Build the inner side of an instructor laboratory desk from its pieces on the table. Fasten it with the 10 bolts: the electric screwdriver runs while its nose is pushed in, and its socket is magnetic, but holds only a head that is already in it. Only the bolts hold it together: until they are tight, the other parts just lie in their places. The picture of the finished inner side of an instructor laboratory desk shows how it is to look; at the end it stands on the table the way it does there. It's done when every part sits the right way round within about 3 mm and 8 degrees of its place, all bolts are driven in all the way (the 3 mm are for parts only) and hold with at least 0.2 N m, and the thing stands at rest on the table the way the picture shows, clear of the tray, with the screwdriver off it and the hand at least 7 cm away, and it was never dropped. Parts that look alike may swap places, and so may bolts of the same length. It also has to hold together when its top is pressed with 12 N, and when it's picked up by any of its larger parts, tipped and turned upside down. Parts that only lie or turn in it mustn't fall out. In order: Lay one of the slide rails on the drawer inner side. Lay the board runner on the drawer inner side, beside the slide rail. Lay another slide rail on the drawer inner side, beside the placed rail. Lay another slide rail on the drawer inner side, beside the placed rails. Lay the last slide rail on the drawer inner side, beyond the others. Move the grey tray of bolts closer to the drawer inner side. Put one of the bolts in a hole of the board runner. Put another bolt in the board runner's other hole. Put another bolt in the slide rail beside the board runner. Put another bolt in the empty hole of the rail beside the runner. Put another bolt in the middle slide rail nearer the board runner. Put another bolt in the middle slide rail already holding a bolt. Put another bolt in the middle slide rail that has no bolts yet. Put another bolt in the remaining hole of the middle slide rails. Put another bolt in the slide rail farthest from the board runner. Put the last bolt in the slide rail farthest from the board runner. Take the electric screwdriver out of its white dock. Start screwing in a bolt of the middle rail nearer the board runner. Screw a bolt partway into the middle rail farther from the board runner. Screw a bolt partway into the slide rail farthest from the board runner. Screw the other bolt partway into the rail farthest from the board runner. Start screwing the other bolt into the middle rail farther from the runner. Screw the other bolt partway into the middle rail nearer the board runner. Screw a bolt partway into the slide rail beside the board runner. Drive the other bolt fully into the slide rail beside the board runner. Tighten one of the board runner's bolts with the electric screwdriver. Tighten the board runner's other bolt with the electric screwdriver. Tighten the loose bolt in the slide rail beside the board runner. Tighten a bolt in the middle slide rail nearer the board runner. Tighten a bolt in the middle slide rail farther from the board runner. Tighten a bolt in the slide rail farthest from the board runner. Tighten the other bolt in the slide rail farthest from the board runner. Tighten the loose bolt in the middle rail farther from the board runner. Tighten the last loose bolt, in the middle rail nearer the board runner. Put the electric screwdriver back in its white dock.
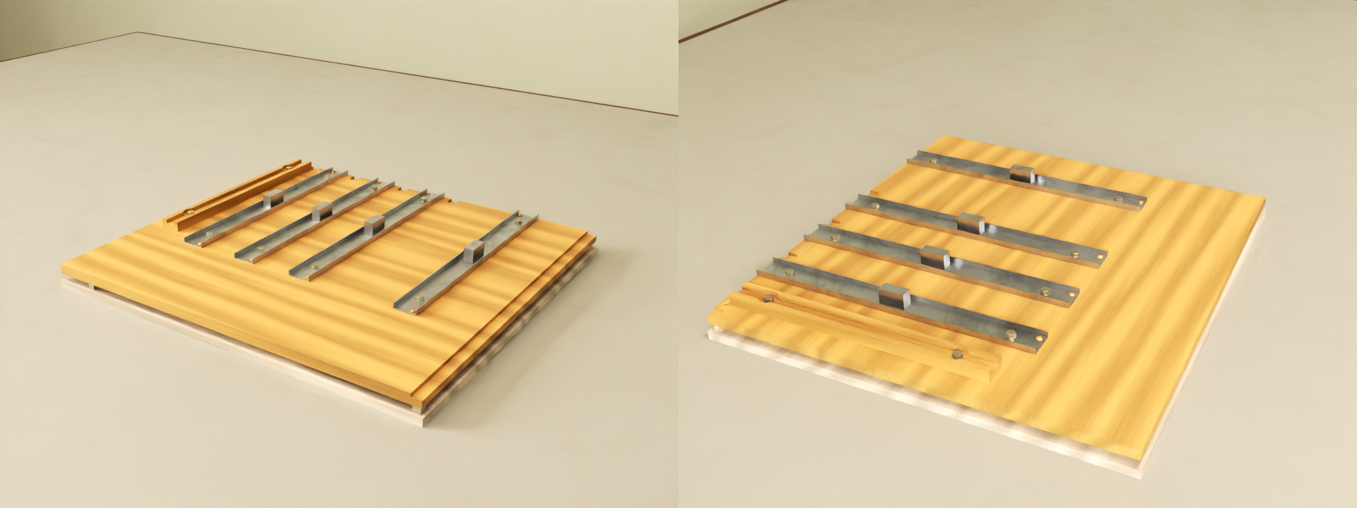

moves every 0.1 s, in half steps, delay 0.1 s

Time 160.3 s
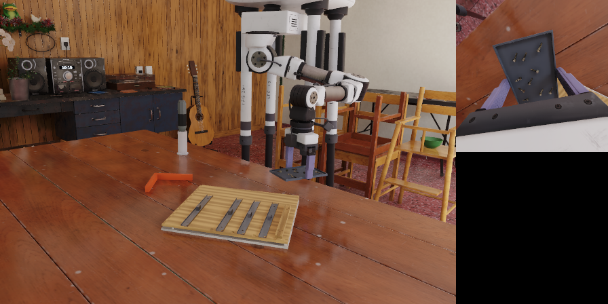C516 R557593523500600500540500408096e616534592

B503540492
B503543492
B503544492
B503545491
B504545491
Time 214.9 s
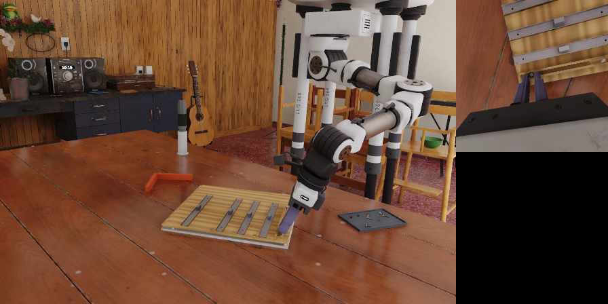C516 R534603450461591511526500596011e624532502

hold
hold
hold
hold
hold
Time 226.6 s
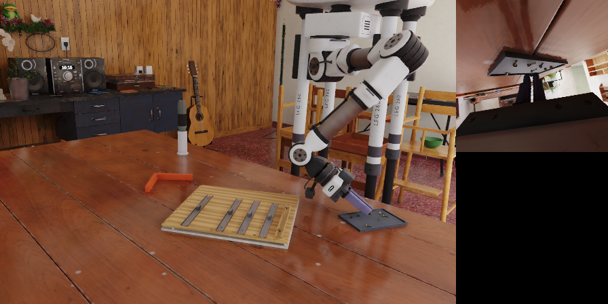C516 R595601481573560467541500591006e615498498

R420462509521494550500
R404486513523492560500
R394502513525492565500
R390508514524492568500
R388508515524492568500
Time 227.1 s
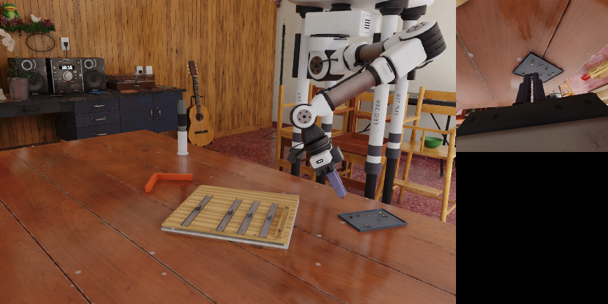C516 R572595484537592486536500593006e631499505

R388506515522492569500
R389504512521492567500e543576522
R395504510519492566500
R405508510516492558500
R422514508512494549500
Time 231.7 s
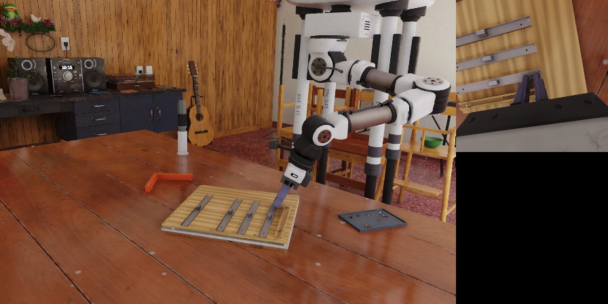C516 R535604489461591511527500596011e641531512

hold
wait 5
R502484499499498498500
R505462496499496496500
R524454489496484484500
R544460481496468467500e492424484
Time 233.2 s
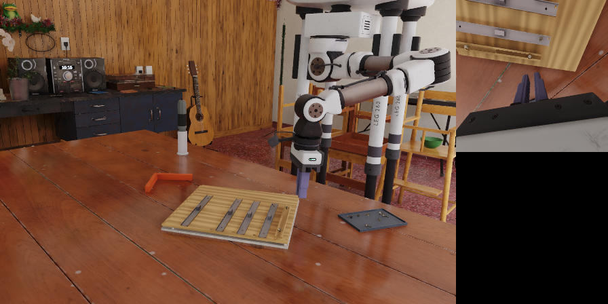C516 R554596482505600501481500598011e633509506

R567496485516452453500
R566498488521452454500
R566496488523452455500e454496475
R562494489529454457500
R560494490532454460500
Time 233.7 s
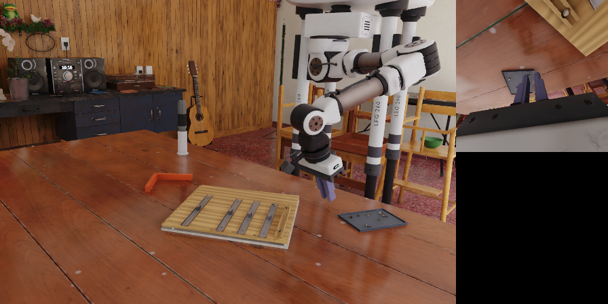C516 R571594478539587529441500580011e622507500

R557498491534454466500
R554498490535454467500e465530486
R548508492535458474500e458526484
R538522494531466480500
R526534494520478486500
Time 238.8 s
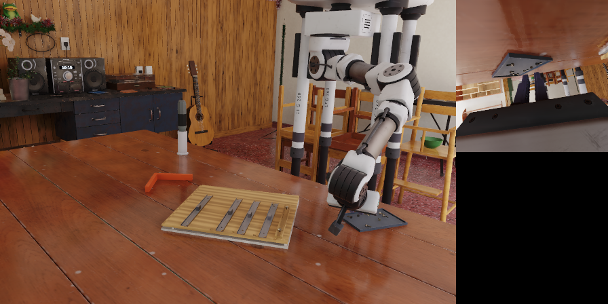C516 R587603479539557572412500548011e613522497

R517514532
R513520527500498500500
R510522520
R506520510
R503514503
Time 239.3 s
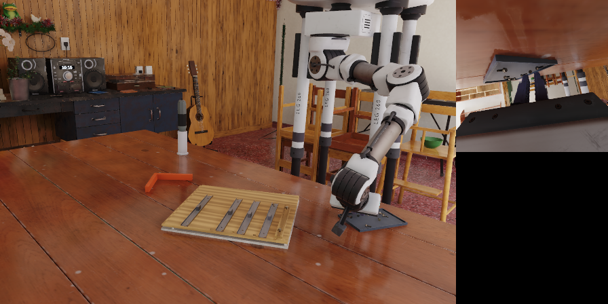C516 R591607485539557572412500547011e618524499

R500508500
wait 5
R500502500500500500497
hold
hold
hold
R500502500498500501497
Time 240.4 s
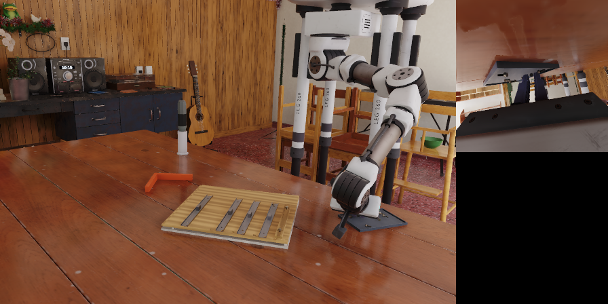C516 R591608485539557573412500547007e618524498

R500502500498500501497e497492499
R500502500500500500500
hold
hold
hold
hold
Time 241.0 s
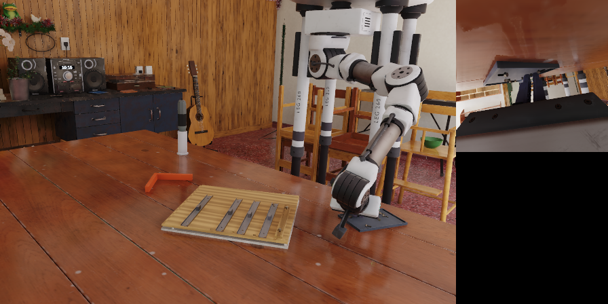C516 R591608485539557572412500547006e617524498

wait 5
R499494503
R498474501
R494448496497504503500
R478434483486516508500
R461436470476528516500e501430497
R443458458468538523500
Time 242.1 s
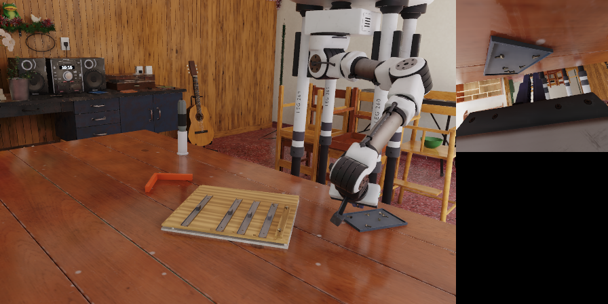C516 R589599483540561568414500551006e620517499

R431484449464544529500
R422502448464548535500e491470499
R418504448466550539500
R416504449469550542500
R414504449474548544500e510498505
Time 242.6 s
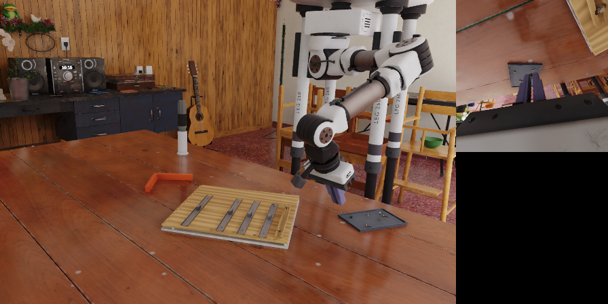C516 R571595471539587529441499581006e618506498

R413506452477548547500
R411504453482548548500
R412502454485548551500e519534505
R410502455490548551500
R413502458494548552500
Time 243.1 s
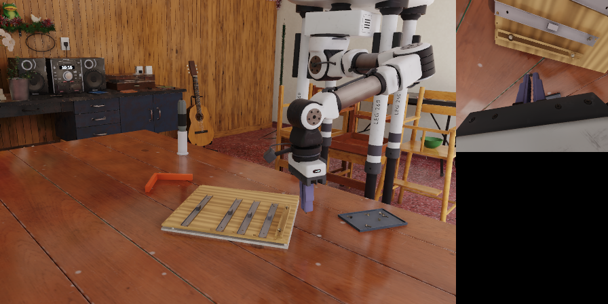C516 R547595459505600502482499598006e621510499

R417506463500546549500
R428508470502542544500e487566501
R441514475504534537500
R461524483503522525500
R478532493503512514500
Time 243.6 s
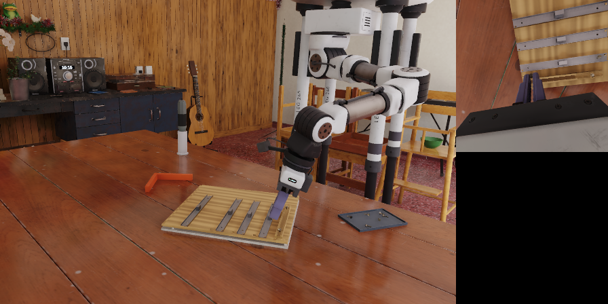C516 R526597450464593509523500597006e618528499

R490520497
hold
hold
hold
hold
hold
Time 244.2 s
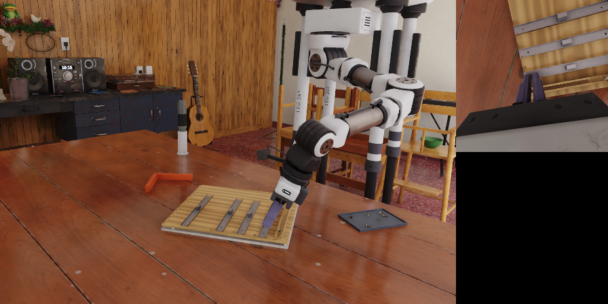C516 R524600450461591511526500596006e616531499

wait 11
R500502500
R500508500
R500516500
R500514500
R499510498
R500506500
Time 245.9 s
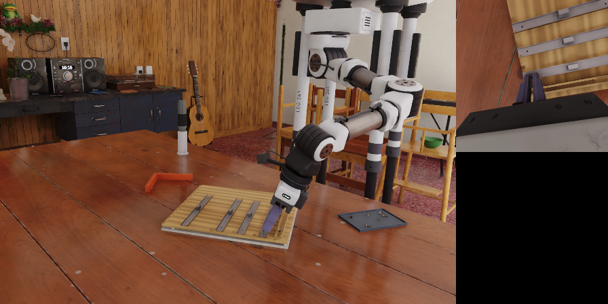C516 R524603450461591511526500596006e616532499

R500504500
R500504500
R500504500
R500504500
R500504500
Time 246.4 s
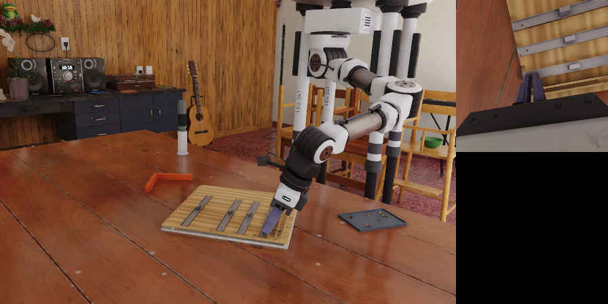C516 R524604450461591511526500596006e616533500

R500504500
hold
hold
hold
hold
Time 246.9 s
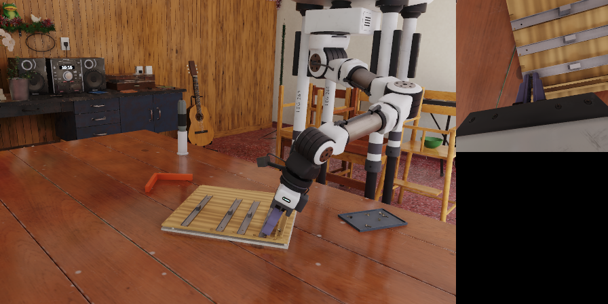C516 R524604450461591511526500596006e616533500

hold
R500500500500500500505
hold
hold
hold
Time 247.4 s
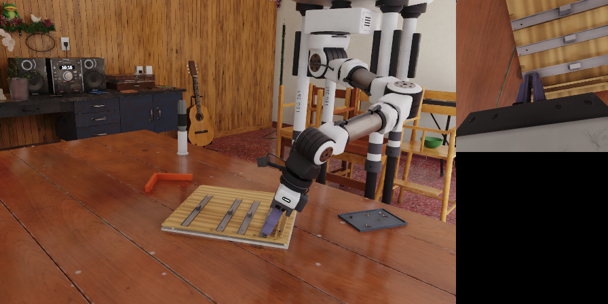C516 R524604450461591511526500596011e616533500

hold
hold
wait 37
R500490500
R504468500499496498500e509474496
R519454504498484490500
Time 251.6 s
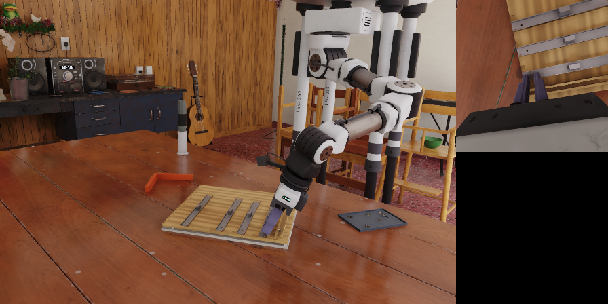C516 R524602450461592510525500597011e617531499

R541456508498464479500
R557470510499446470500
R565486514500440466500e520430501
R566496515504438464500
R567500517508438465500
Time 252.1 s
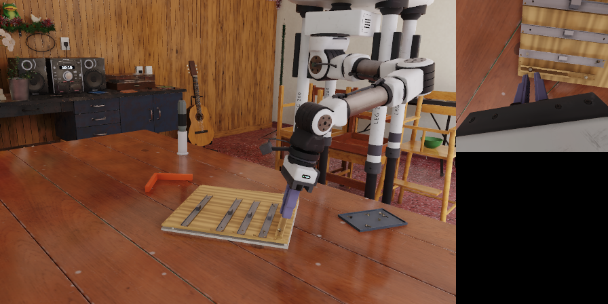C516 R539595453484599497481500598011e623515500

R567498519513438467500
R567500524518438468500e487470494
R565500524521436471500
R565500524523438472500
R564502527527438475500e495500498
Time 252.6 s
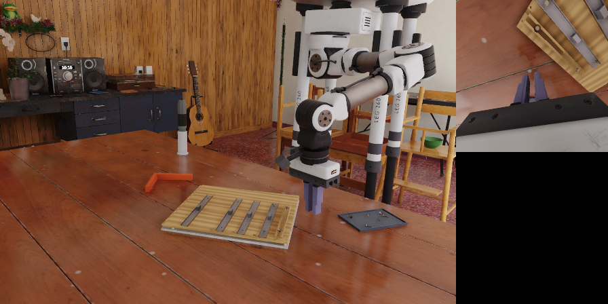C516 R556595458511599511431500572011e621509499

R560496528528438479500
R558496529531438482500
R556498530533438485500e513516506
R556498528534438489500
R553494527536438493500
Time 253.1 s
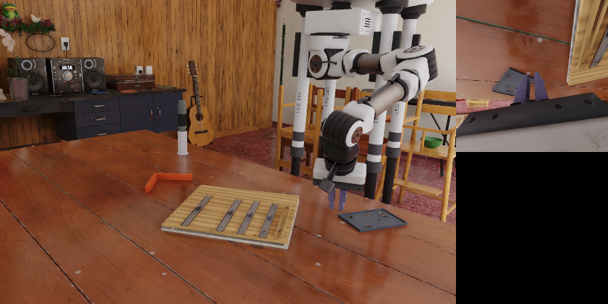C516 R571594465511589545403500523011e624512500

R549494526535438497500
R545496523537438501500e538530522
R545496521536440505500
R544496520533440509500
R541504518530444512500
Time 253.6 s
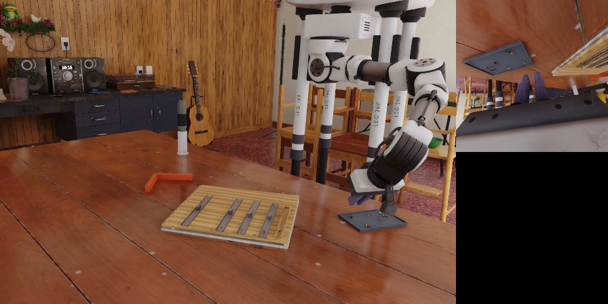C516 R584593471477570568405500468011e636520507

R536522516527450513500e541544540
R528534511519462510500
R515542505510480505500
R505540502
R500520500500500500500
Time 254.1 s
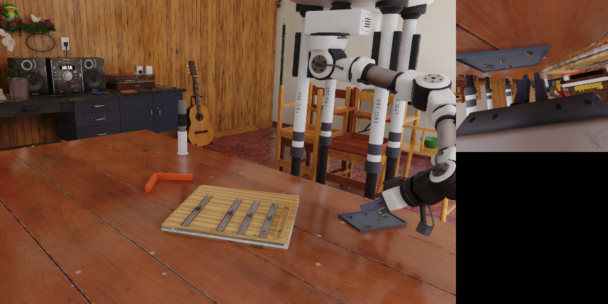C516 R590601473453557568418500443011e641530513

hold
hold
hold
hold
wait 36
R494502507
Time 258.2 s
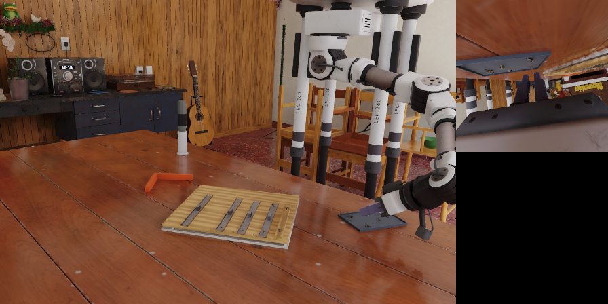C516 R590602473454558567418500443011e641531513

R485506516
R480510527500502500500
R480512531500504500500
R481516529
R481520524500502500500e501504504
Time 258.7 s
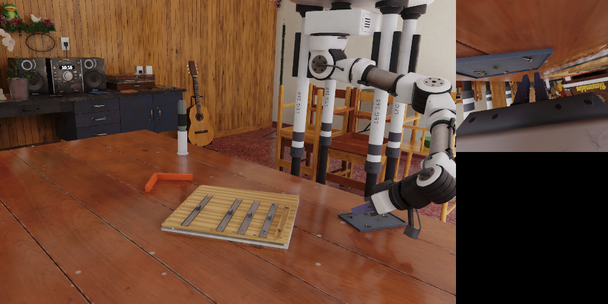C516 R585604480455558568417500445011e644532515

R487522518
R495520510
R499514503
hold
hold
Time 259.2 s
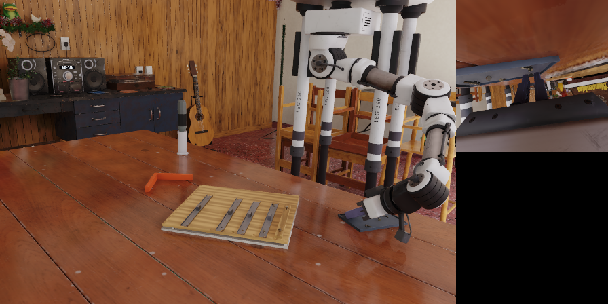C516 R584608482455557568416500445011e643533515

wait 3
R500502500500502500497
hold
R500502500500500500500
hold
R498502501500500500497
hold
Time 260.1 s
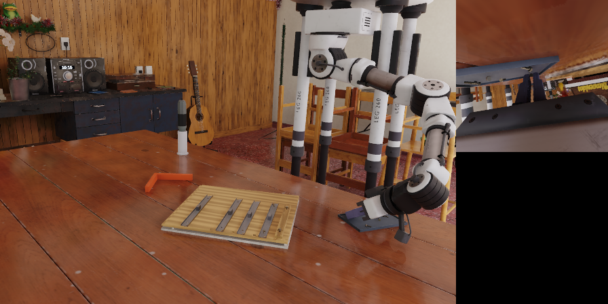C516 R584608482455557569416500445006e643534515

hold
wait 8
R500490500
R498470501
R494446502495508498500
R487430505489520494500e505440490
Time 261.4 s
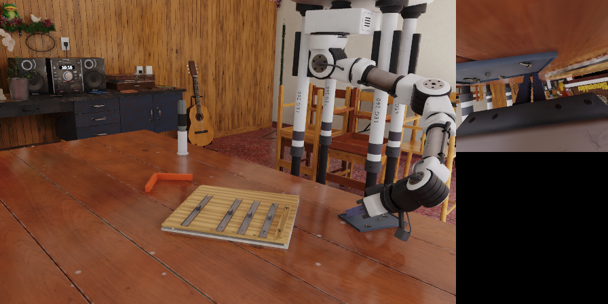C516 R583604482456557569416500446006e645530516

R478436509481536490500
R468462510474548488500
R462486508470556490500e460452464
R460500507469558492500
R459504505468558495500
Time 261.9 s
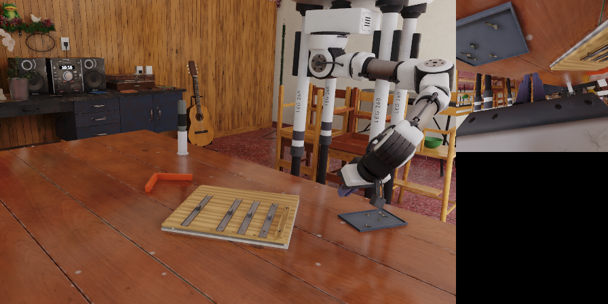C516 R577593484484572567403500477006e640518510

R457506506468558500500e462468474
R456504502467558504500
R454504503466558507500
R453504501468558510500
R451500501469558514500e479476491
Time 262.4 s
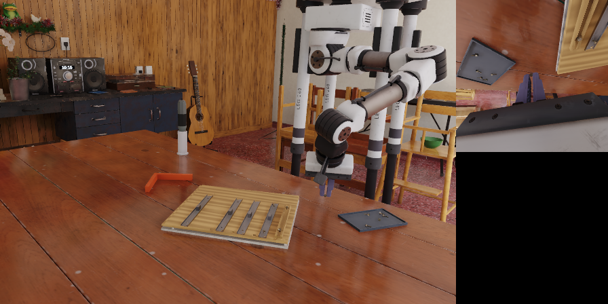C516 R565595486514591539406500534006e630509503

R449502502472556515500
R448502503473556519500
R445500502474558523500
R444502504478558526500e503500501
R442500505480558527500
